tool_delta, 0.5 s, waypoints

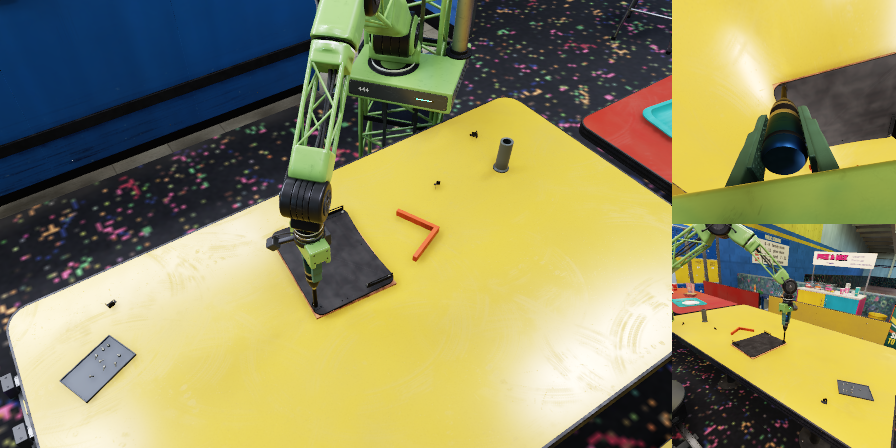R -85 1059 824, 0 100 0, -45 0 89, 36. Base. Camera 1971, -2 73 68, 100 3 0

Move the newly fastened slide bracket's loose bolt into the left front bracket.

R500500498500500500490 B500500500
